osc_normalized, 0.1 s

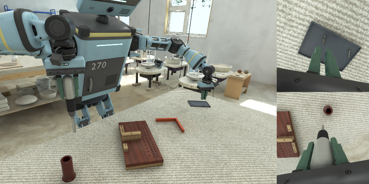R 378 -345 1080, 0 0 -100, -40 -91 0, 35. L 459 608 817, 0 -1 -100, -55 -84 1, 10. Base. Camera 907 -564 1303, -64 67 -37, 71 70 4

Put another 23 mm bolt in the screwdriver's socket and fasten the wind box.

[0.000, 0.000, 0.000, 0.000, 0.000, 0.000, 0.99, 0.000, 0.000, 0.000, 0.000, 0.000, 0.000, 0.81, 0.000, 0.000, 0.000]
